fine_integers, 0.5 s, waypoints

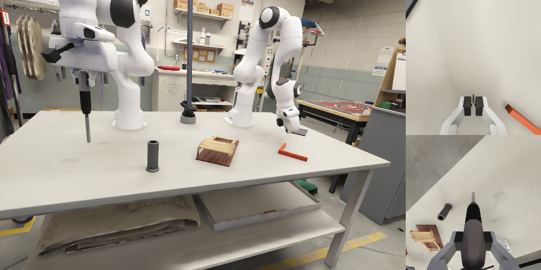R 577 -508 308, 0 0 -100, -61 -79 0, 27. L 385 464 66, 7 34 -94, 97 -24 -1, 6. Camera 1292 -425 406, -87 36 -33, 35 93 10
57712,-50838,30782,-29728,10073,60,2733,38456,46416,6561,-22675,-17796,-3981,605

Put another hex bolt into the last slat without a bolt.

57705,-50826,30870,-29725,10071,51,0,46229,29531,8866,-26123,-17421,189,356
